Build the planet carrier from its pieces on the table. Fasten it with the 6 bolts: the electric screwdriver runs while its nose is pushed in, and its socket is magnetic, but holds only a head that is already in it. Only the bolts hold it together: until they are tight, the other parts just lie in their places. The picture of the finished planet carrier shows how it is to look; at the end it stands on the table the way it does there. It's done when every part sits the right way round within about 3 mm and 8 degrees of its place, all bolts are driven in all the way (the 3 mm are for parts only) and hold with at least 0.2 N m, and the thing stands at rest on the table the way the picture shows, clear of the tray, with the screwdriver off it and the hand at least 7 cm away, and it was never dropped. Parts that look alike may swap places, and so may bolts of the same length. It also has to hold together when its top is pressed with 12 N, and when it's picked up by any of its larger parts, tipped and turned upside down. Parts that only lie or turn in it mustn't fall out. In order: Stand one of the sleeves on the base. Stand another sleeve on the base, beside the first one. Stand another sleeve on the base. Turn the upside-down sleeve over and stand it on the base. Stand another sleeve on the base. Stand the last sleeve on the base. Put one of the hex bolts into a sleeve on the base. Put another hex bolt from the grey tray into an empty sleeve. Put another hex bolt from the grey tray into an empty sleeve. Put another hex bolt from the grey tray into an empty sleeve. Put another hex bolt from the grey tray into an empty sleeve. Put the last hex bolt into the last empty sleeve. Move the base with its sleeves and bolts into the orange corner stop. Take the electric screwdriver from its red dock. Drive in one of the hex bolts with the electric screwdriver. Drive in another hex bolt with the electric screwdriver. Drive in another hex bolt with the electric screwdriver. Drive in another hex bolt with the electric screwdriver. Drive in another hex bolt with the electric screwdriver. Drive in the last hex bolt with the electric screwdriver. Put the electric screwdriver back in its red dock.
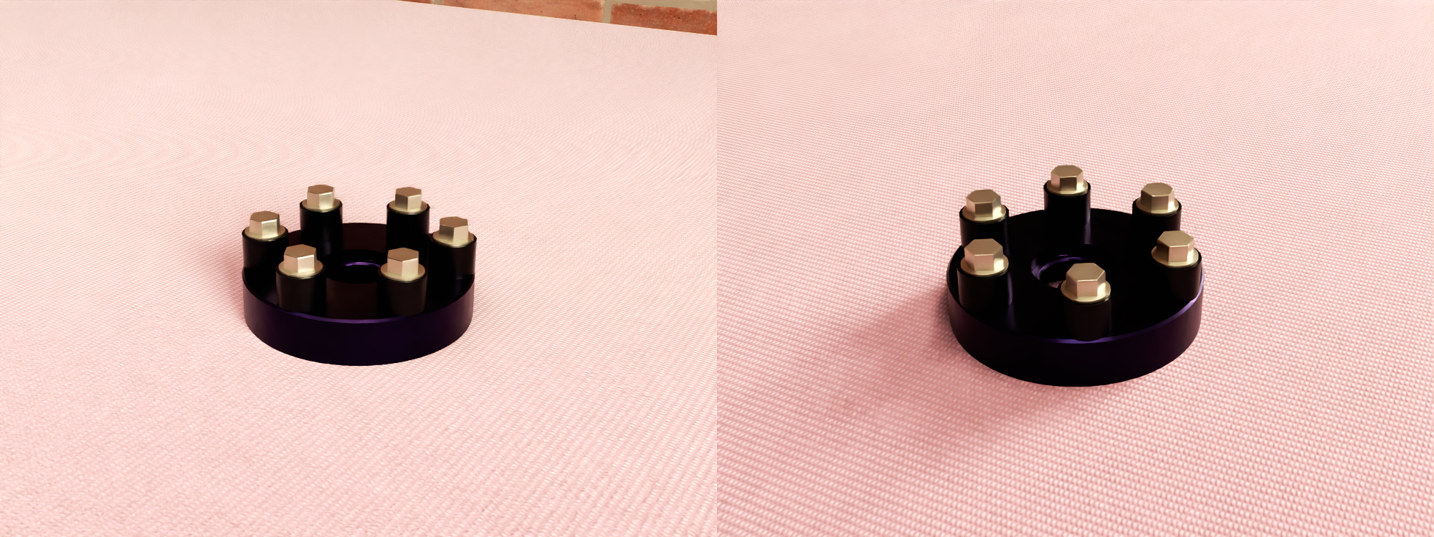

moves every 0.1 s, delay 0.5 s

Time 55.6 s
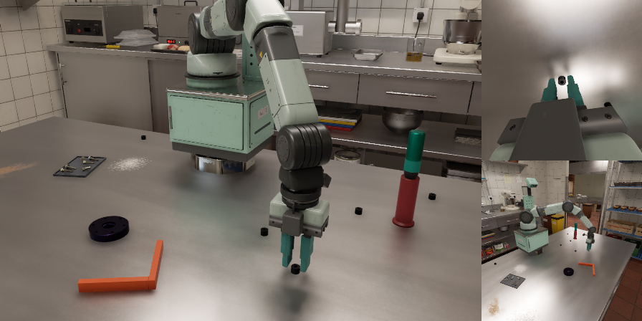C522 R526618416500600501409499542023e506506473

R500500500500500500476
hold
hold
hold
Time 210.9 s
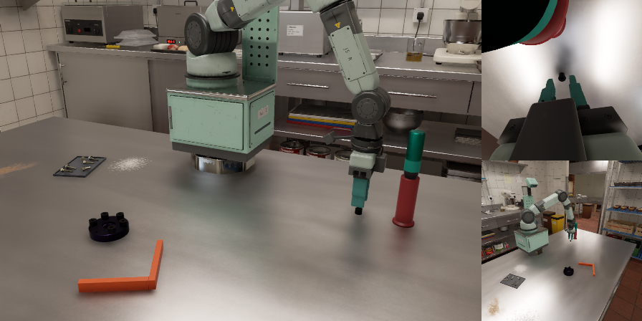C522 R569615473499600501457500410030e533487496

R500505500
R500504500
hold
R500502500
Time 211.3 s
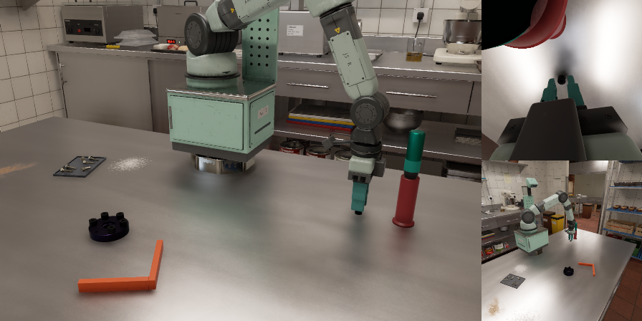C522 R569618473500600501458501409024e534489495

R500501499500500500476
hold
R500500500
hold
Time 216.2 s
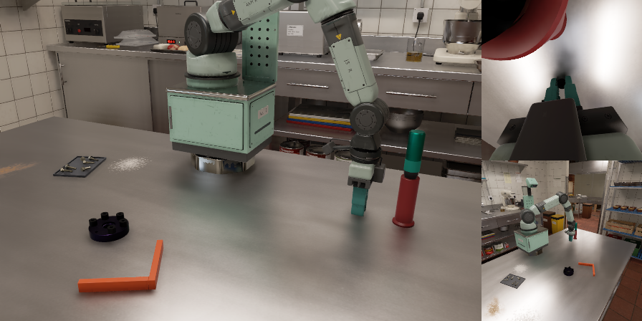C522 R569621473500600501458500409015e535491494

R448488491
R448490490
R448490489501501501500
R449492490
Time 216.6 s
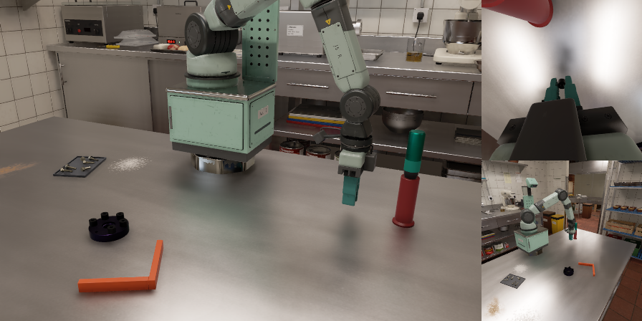C522 R561612471500600500456500410015e528483494

R448493490500501500500
R447494489
R446495489
R446496489500501501500
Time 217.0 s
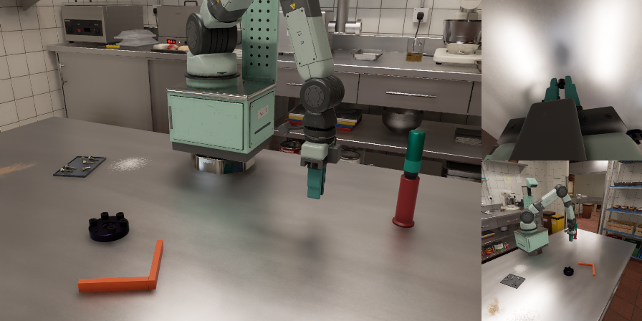C522 R539607467500600500455500411015e513474491

R446496490
R447497490
R446498489500501500500
R448500489
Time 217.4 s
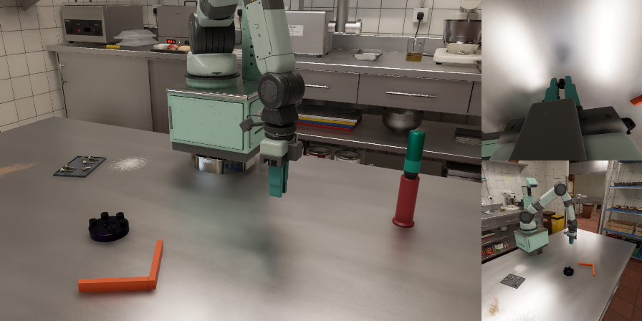C522 R518604463501600500454501411015e497470488

R445501489
R447501490500501500500
R447501490
R447501489
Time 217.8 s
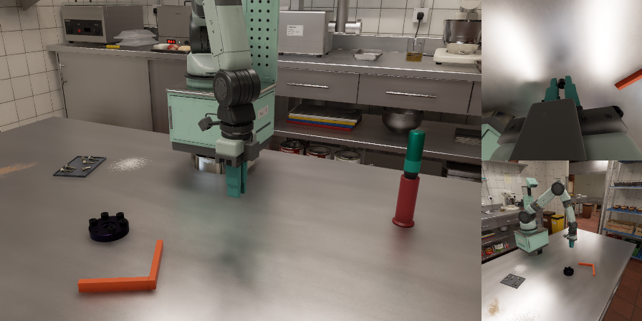C522 R495602458500600501453500412015e480469487

R447502489500501501500
R447503490
R446504490500501500500
R446506490500501500500
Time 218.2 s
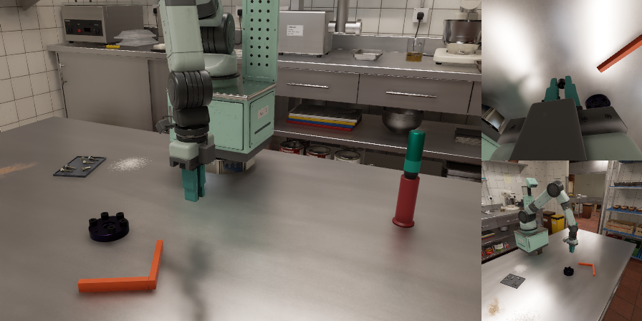C522 R473602453500600501452501412015e462470488

R452509491499502500500
R457511492
R467513494
R479513495500501501500
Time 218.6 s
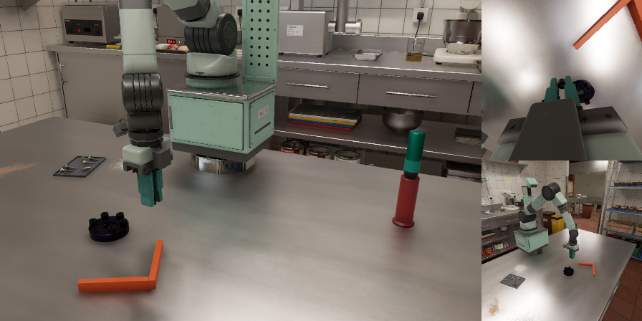C522 R450603449500600501451501413015e447474490

R491509497
R497504499500501500500
hold
hold
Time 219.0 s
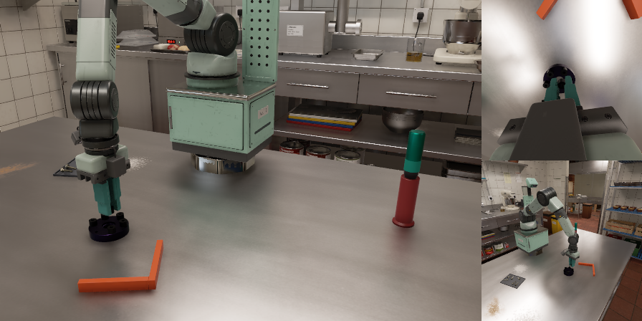C522 R430606445501600500449501414015e433482493

hold
hold
hold
hold
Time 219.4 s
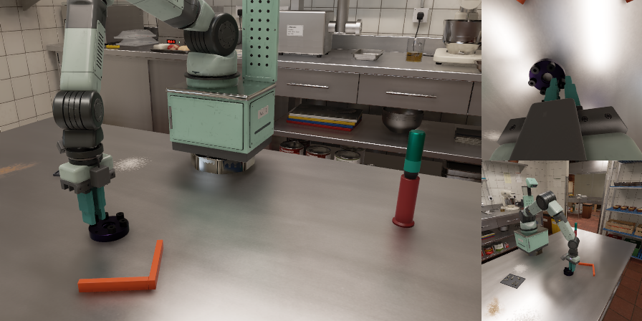C522 R424610444500600500448500415015e430486492

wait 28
R500503500
R500507500
R500510500
R499510500
R499508500
R500506500
R500505499
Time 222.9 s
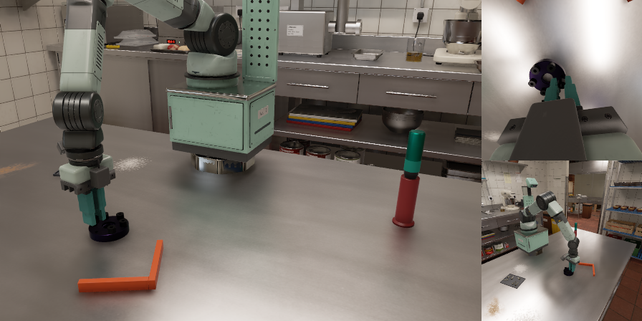C522 R424611444500600501448501415015e430486492

hold
R500502500
R500501500500500500515
hold
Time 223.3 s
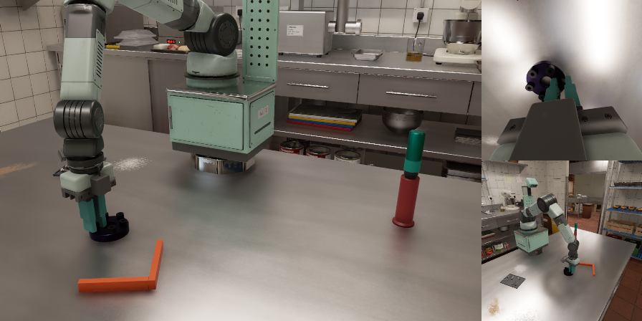C522 R424615444501600501448501415015e429489491

hold
hold
R500499500
R500494500
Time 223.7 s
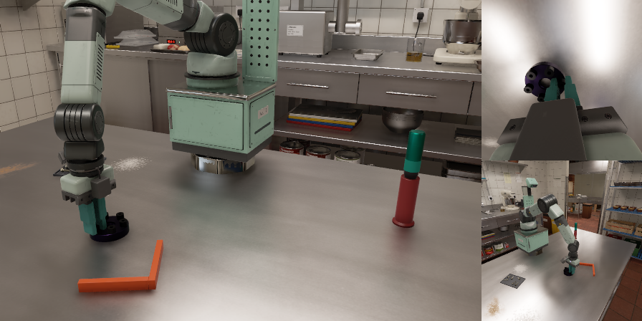C522 R424616444500600501448501415015e429491490

R500489500
R500486500
R500487500
R500492500
hold
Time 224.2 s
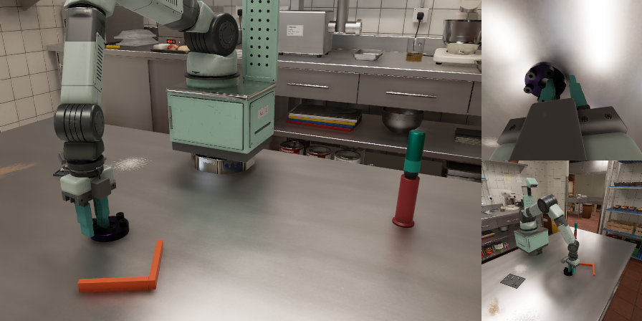C522 R424616444500600501448501415030e429491490

hold
hold
hold
hold
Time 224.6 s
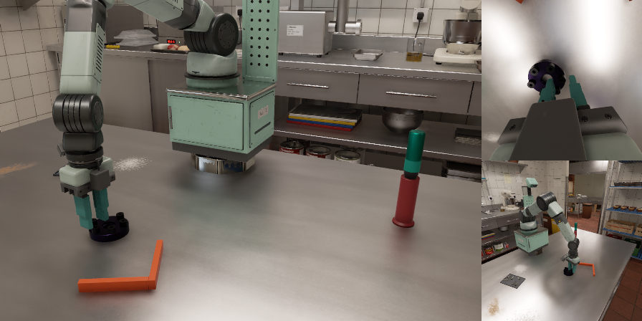C522 R424611444500600501448501415030e430487492

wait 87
R500498501501501501500
R500492502502505503500
R499488505503509505500
R496486511505513507500
R493487518507516508492
R490488524507516508500
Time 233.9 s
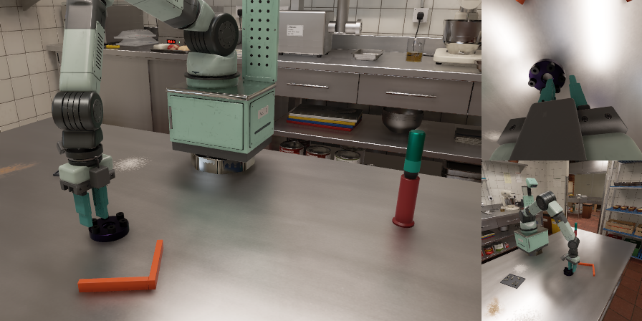C522 R424610444500600501448501415030e430486492

R488491530508516507500
R485491535508516507500
R484493541509517506500
R482494544509517506500
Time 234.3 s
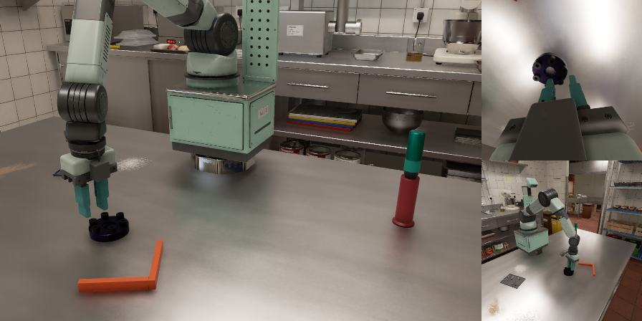C522 R423606447493599507435501424030e436482491

R481495547510517505500
R479496550510516505500
R478498553510516504500
R479500552510516504500
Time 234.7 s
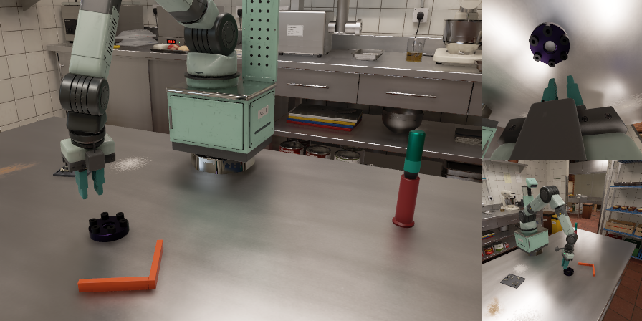C522 R417601460486597520419500441022e442477490

R479501554511517503500
R478503553511516502500
R478504553511517502500
R479506549511516501500
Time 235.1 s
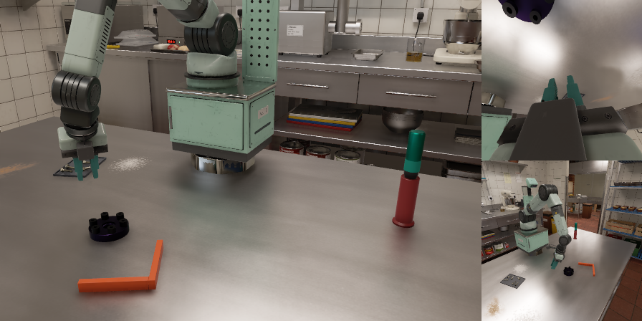C522 R409600480485592537407501462022e441475492

R480507546511516501500
R482508543511516500500
R484509540511516499500
R485511536511516498500
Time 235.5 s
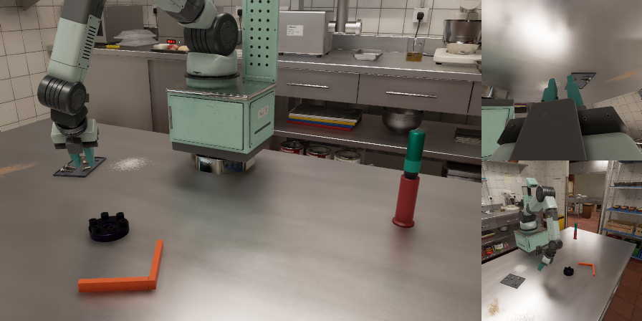C522 R400600503493585553401501485022e435477495

R488513530510516498500
R490514525510517498500
R494515518510516497500
R496515512509515497500
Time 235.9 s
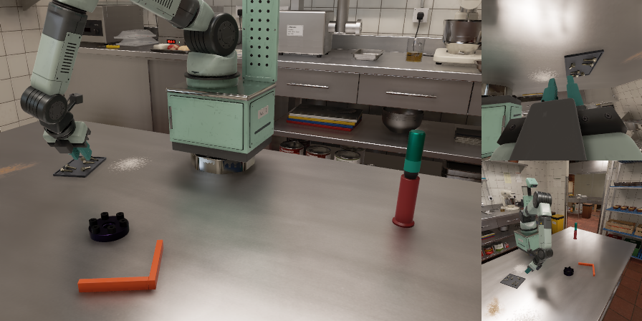C522 R392603522507575566400501510022e425486497

R498512506507511497500
R500506502
hold
R500500500
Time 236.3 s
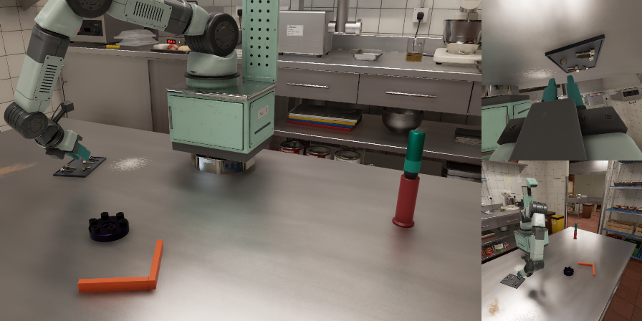C522 R387609534526564572406501533022e414499500

R500500500500500500500
hold
R500500500
hold
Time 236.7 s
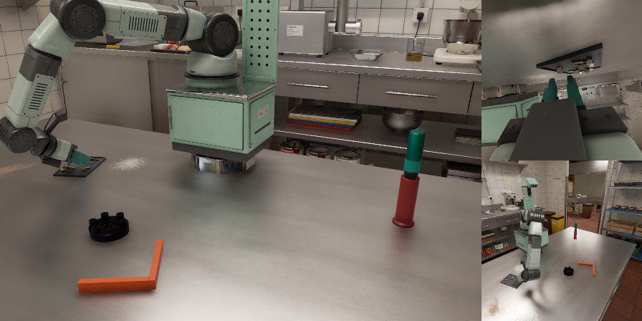C522 R387613536537557573411501545022e408511503

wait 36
R500500500500500500495
R499502500500499500500
R499505500500498500500
R499506500
R499506500
R499506500
R500505500
R500505500
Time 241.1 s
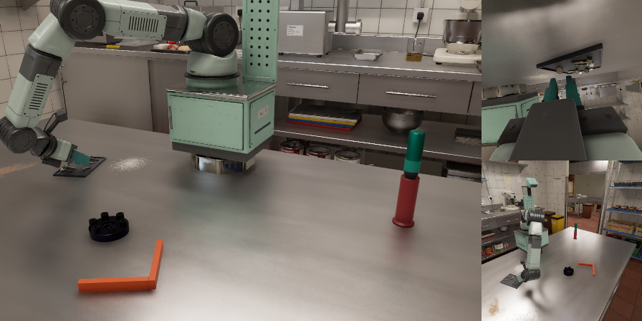C522 R386613536537557573410501545017e408511502

R500504500
R500503500
R500502500
R500502500
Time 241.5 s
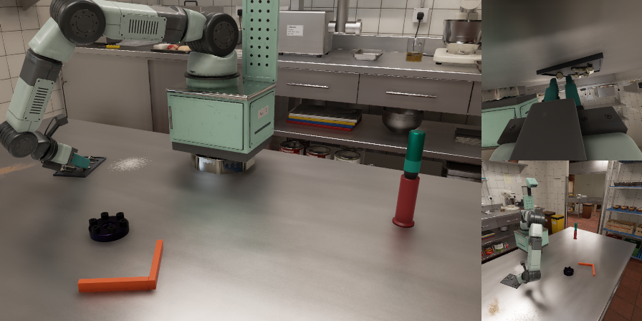C522 R386616536536557574410501543017e408513502

hold
R500502500
R500502500500499500483
R500500500500500500500
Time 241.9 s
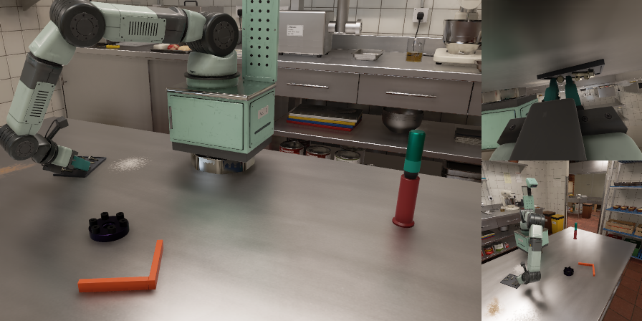C522 R386617536536557574410501543017e407515502

hold
hold
hold
hold
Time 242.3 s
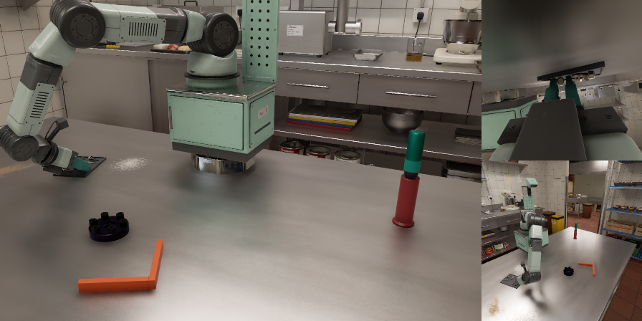C522 R386618536536557574410501544017e407515502

hold
hold
hold
hold
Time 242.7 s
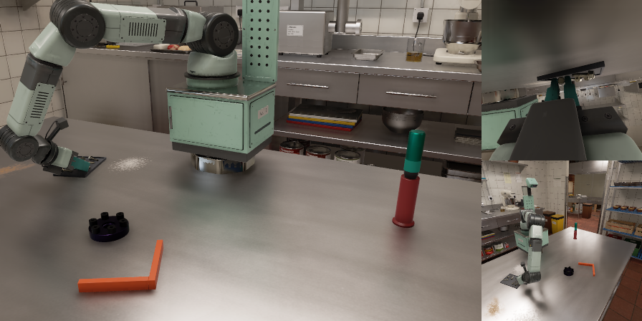C522 R386618536536557574410501543013e407515502

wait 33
R500495500499500501500
R501487500497500502500
R503481496492501504500
R506478490487501506500
R511478482485501507500
R516479475484501508500
R520482468484502508500
R523484462483502508500
R525486457484501508500
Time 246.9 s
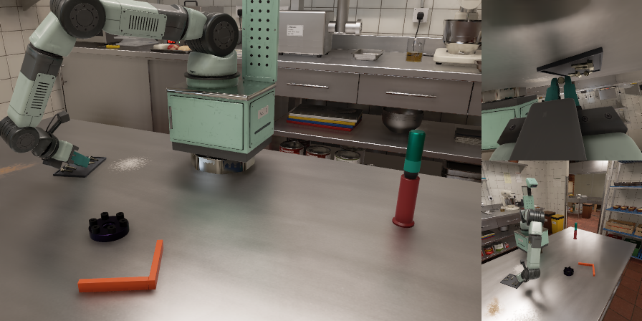C522 R387613536534562571410500544013e408507503

R526488455485501508500
R527491454485501508500
R528493452485501508500
R528495453485501508500
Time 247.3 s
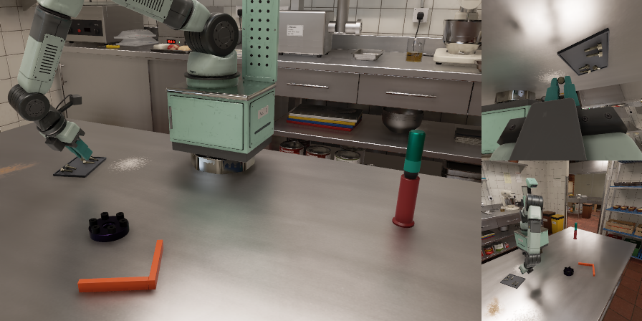C522 R393605526527580554411500545013e415487506

R528497454486501508500
R528498453485501508500
R528499453485501508500
R527502454485501508500
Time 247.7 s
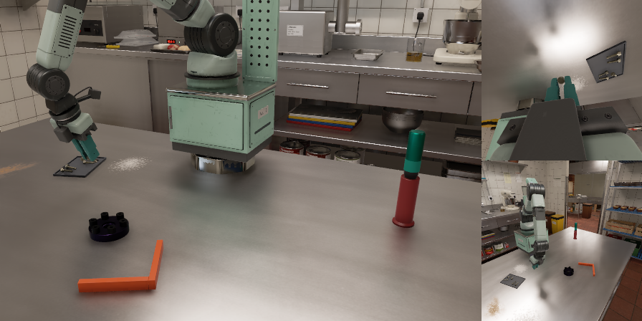C522 R404600507517593534412499547013e426473506

R527504455484501509500
R526507459483501510500
R522508466484501510500
R517511473484501509500
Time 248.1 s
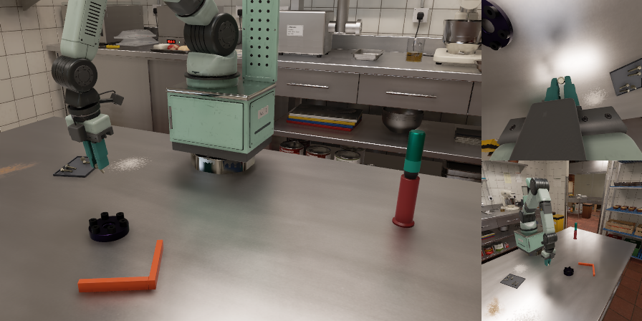C522 R416598487506599513412499548013e436466504

R514513479484501510500
R509514488487501508500
R505513495490500506500
R502509499494500504500
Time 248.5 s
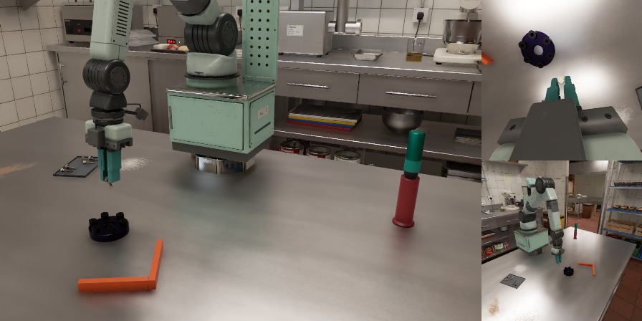C522 R427600469493599491413498550013e447465498

hold
R499501500
hold
hold
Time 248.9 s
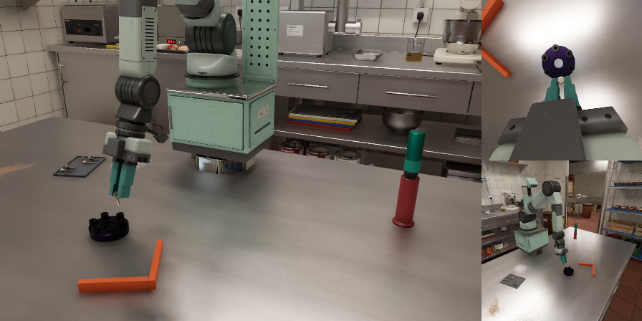C522 R433605460479593470414498552013e454470490

hold
hold
hold
hold
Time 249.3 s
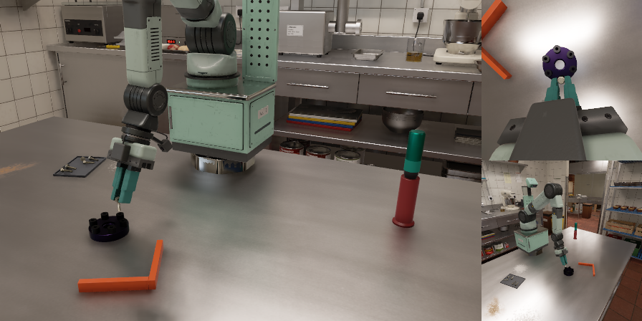C522 R433607459476591465414497552013e454473488

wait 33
R501501500
R501502500
R501503500
R500503500
R500503500
R500502500
R500502500
R500502500
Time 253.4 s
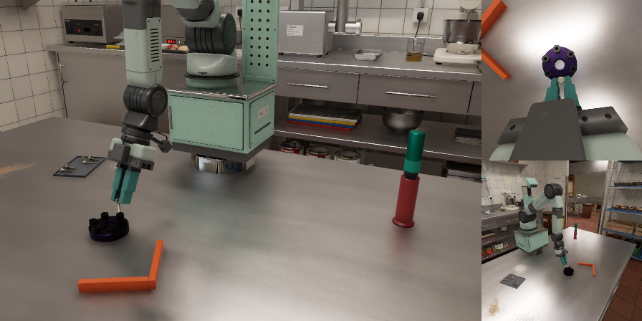C522 R433608460476591465414497552013e454474488

hold
R500501500
R500502500
hold
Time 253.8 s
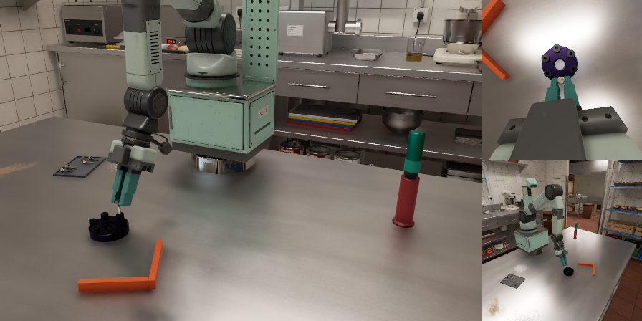C522 R433609459476591465414497552013e454475487

R500502500
R500502500
R500503500
R500503500
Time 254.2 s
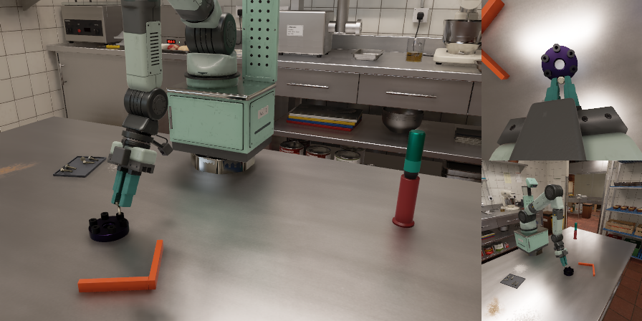C522 R433610459476591465414497552013e453475486

R500504500
R500504500
R500504500
R500505500
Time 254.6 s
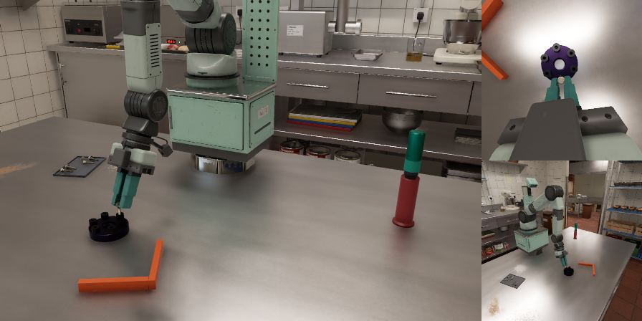C522 R433611459476591465414497552013e453476486

R500505500
R500504500
R500502500
R500501500500500500517
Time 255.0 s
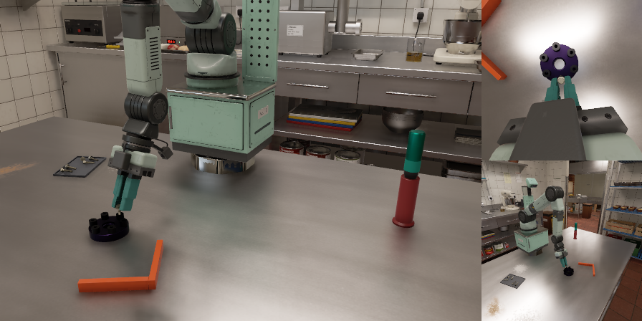C522 R433612459476591465414497552013e453478485

R500501500
hold
hold
hold
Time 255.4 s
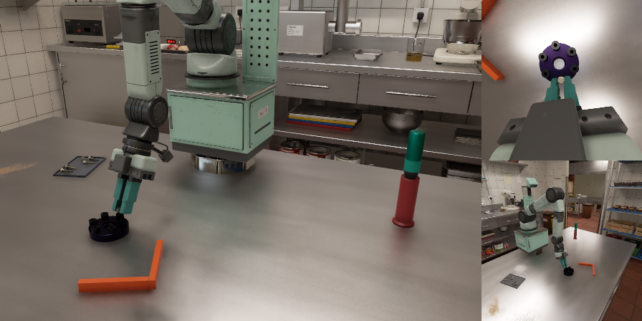C522 R433614459476591465414497552013e452479484

R500498500
R500496500
R501494501
R501494502
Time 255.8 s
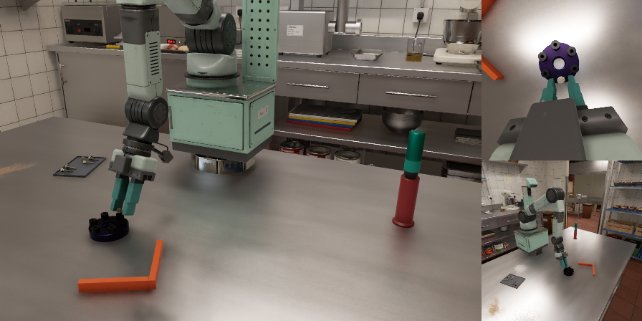C522 R433614459476591465414497552030e452480484

R501495501
R500494501
R501494501
R501494501
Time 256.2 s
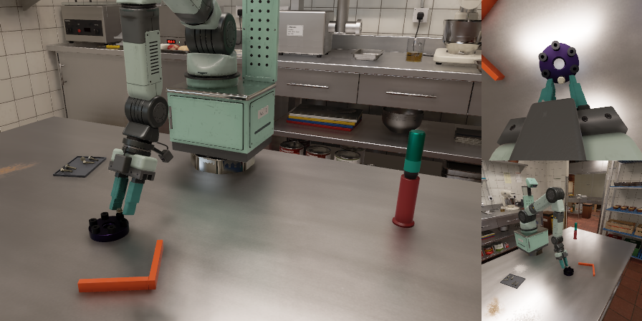C522 R433614459476591465414497552030e452479484

R501495501
R500496500
R500498500
hold
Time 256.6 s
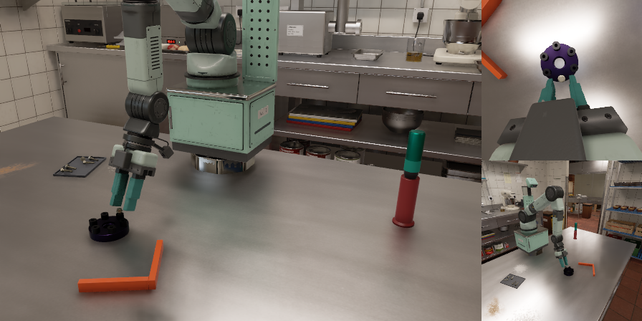C522 R434611460476591465414497552030e453477486

hold
hold
hold
hold
